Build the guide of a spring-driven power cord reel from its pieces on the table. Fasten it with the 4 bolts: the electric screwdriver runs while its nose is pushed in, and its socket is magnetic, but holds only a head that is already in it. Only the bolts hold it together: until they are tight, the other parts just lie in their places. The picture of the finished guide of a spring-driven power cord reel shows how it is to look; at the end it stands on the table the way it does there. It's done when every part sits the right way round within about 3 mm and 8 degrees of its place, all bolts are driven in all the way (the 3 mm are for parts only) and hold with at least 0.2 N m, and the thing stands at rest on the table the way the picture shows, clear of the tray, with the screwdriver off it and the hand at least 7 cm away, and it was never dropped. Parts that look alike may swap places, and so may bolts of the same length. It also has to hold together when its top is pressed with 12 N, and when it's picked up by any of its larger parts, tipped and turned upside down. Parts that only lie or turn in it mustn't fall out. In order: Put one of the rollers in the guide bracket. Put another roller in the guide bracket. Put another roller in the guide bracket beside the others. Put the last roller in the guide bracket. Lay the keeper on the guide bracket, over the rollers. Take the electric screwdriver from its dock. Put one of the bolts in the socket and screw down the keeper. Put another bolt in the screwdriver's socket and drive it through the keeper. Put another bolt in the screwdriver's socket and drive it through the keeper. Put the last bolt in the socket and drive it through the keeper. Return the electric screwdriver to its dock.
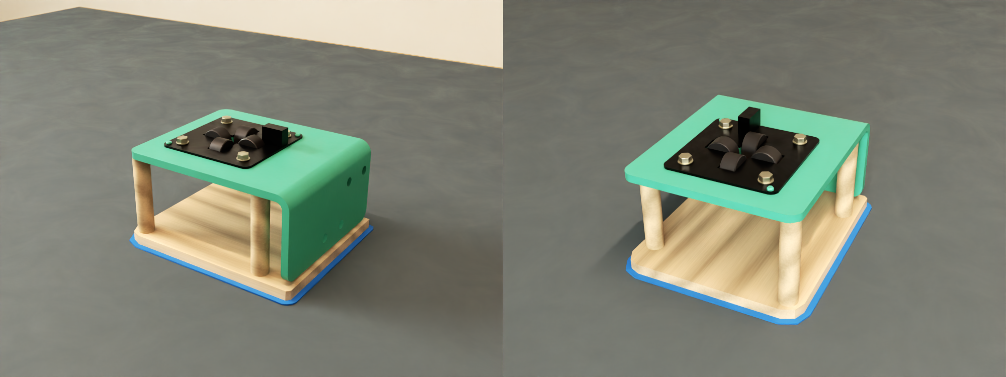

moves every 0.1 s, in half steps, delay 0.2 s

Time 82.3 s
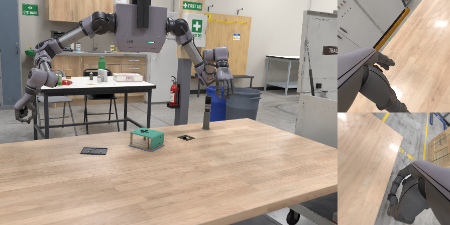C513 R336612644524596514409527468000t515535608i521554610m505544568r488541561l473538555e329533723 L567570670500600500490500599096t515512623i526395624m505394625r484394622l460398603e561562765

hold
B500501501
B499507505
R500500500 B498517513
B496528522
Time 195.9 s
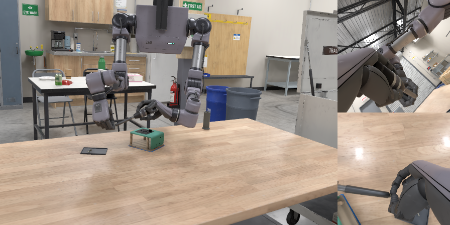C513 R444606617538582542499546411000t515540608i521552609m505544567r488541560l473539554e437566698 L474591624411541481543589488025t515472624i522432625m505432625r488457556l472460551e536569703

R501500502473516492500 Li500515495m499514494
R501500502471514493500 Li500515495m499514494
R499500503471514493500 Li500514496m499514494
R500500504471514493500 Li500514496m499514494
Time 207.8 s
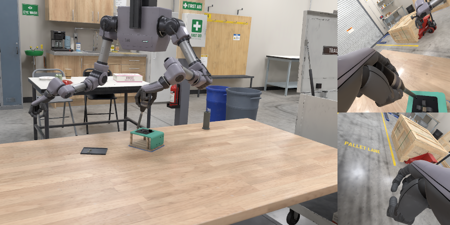C513 R316630726501600490400501501002t515534609i522558610m505544574r489540566l473538559e388576797 L475586654476597505597524506025t516472624i522432625m505432625r488457556l472460551e549559720

Li500515495m499514494
Li500514496m499514494
Li500514496m499514494
Li500514496m499514494
Li500514496m499514494
L501500497i500514496m499514494
L501502497i500514496m499514494
L500502500i500514496m499514494
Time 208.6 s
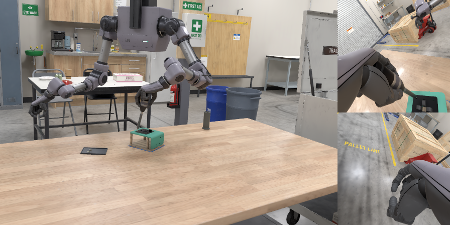C513 R316630726501600490400501501002t515534609i522558610m505544574r489540566l473538559e388576797 L475586654476597505597524506025t515472624i522432625m505432625r488457556l472460551e549559720

L500502500i500514496m499514494
L500502500i500514496m499514494
L499502498i500514496m499514494
L502502499i500514496m499514494
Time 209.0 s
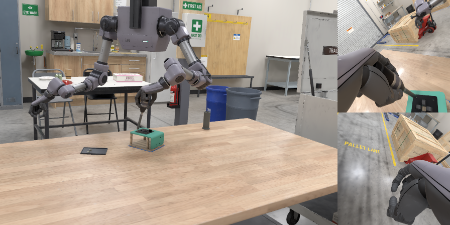C513 R316630726501600490400501501002t515534609i522558610m505544574r489540566l473538559e388576797 L475587654476597505597524506025t515472624i522432625m505432625r488457556l472460551e548560720

Li500514496m499514494
L506500499i500514496m499514494
Li500514496m499514494
L494498501498500492500i500515496m499514494
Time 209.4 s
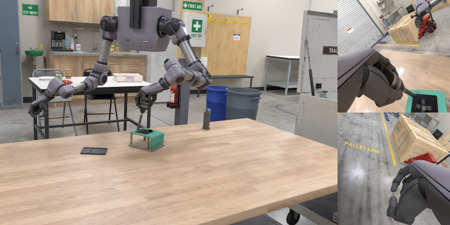C513 R316630726501600490400501501002t515534609i522558610m505544574r489540566l473538559e388576797 L475587654476597505597524506025t515472624i522432625m505432625r488457556l472460551e549560720

L483496502497500486500i500515496m499514494
L472496503496500480500t503471489i500515496m499514494
L471494504497500477500i500515496m499514494
L472496503498500479500i500515496m499514494
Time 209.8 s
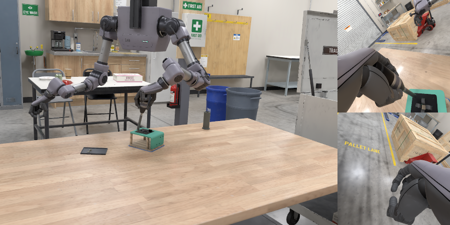C513 R316630726501600490400501501002t515534609i522558610m505544574r489540566l473538559e388576797 L473587654482598503598518506025t515472624i522432625m505432625r488457556l472460551e540564720

L477496503497500481500i500515496m499514494
L486496503i500515496m499514494
Li500515496m499514494
Li500514496m499514494
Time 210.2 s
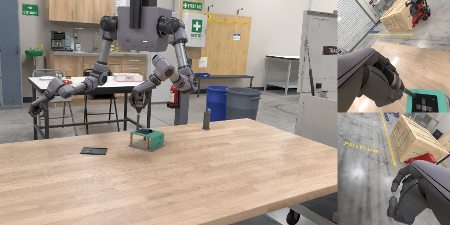C513 R316630726501600490400501501002t515534609i522558610m505544574r489540566l473538559e388576797 L468587655496600501600504505025t515472624i522432625m505432625r488457556l472460551e525570721

Li500514496m499514494
Li500515496m499514494
Li500515496m499514494
L500502500i500515496m499514494
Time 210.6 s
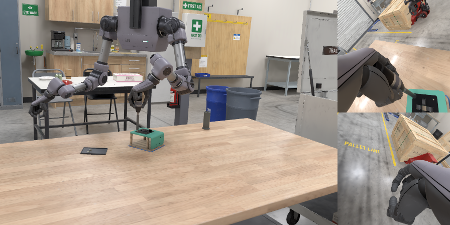C513 R316630726501600490400501501002t515534609i522558610m505544574r489540566l473538559e388576797 L468587655496600501600504505025t515472624i522432625m505432625r488457556l472460551e525570721

L499508498i500515495m499514494
L500510500i500515495m499514494
L500508500i500514495m499514494
L501510502i500514496m499514494
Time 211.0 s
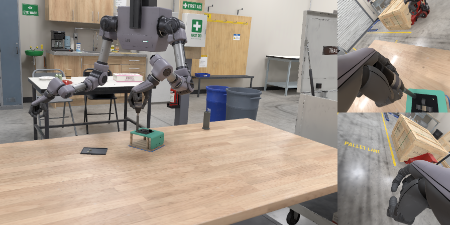C513 R316630726501600490400501501002t515534609i522558610m505544574r489540566l473538559e388576797 L468588655496600501600504505025t515472624i522432625m505432625r488457556l472460551e524570721

Li500514496m499514494
Lt504471489i500514496m499514494
L502506504i500514496m499514494
Li500514496m499514494
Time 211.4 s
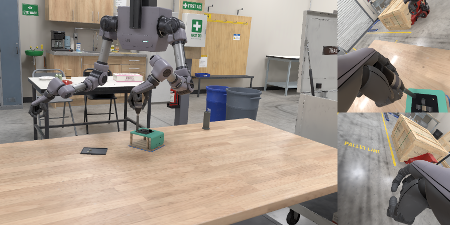C513 R316630726501600490400501501002t515534609i522558610m505544574r489540566l473538559e388576797 L468589655496600501600504505025t515472624i522432625m505432625r488457556l472460551e524570721

L502508504i500514496m499514494
Li500514496m499514494
Li500514496m499514494
L499508503i500514496m499514494
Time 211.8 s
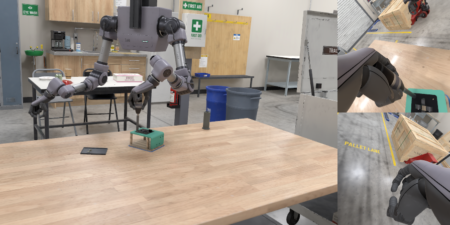C513 R316630726501600490400501501002t515534609i522558610m505544574r489540566l473538559e388576797 L468589655496600501600504505025t515472624i522432625m505432625r488457556l472460551e525570722

Li500514496m499514494
L501508502i500514496m499514494
Li500514496m499514494
Li500514496m499514494
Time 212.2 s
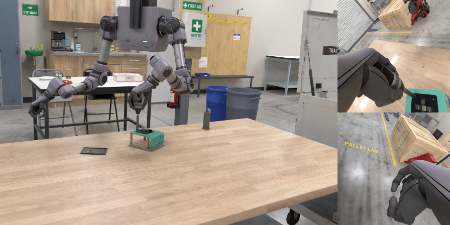C513 R316630726501600490400501501002t515534609i522558610m505544574r489540566l473538559e388576797 L468589655496600500600504505025t515472624i522432625m505432625r488457556l472460551e524570722

L502508504i500514496m499514494
Li500514496m499514494
L501508502i500514496m499514494
Li500514496m499514494
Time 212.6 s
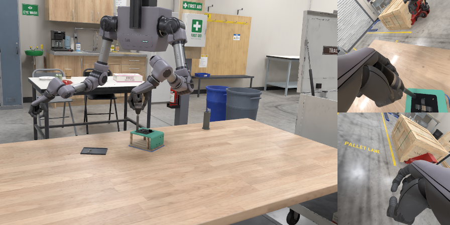C513 R316630726501600490400501501002t515534609i522558610m505544574r489540566l473538559e388576797 L468589655496600500600504505025t515472624i522432625m505432625r488457556l472460551e525570722

L501508502i500514496m499514494
Li500514496m499514495
L502508504i500514496m499514495
Li500514496m499514494
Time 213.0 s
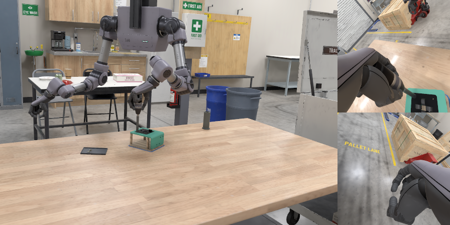C513 R316630726501600490400501501002t515534609i522558610m505544574r489540566l473538559e388576797 L468589655496600501600504505025t515472624i522432625m505432625r488457556l472460551e524570722

L501508502i500514496m499514494
Li500514496m499514494
L502508504i500514496m499514494
L502508504i500514496m499514494
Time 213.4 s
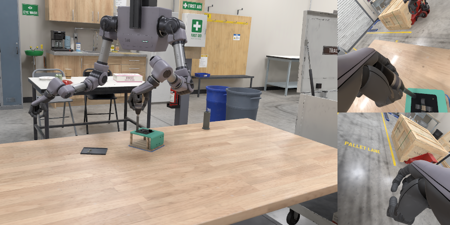C513 R316630726501600490400501501002t515534609i522558610m505544574r489540566l473538559e388576797 L468590655496600501600504505025t515472624i522432625m505432625r488457556l472460551e524570722

Li500514496m499514494
L500510504t499471489i500516496m499513495
Lt497471489i500516496m499512495
Li500515496m499513495
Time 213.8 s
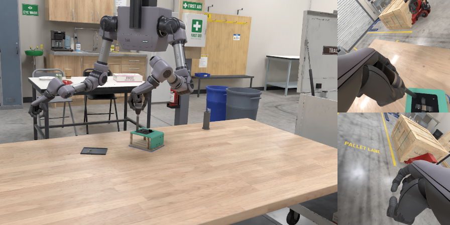C513 R316630726501600490400501501002t515534609i522558610m505544574r489540566l473538559e388576797 L468590655496600500600504506025t517472624i522432625m505433625r488457556l472460551e524570722

Li500515495m499514494
Lt502471489i500515495m499514494
Li500515495m499514494
Li500515496m499514494
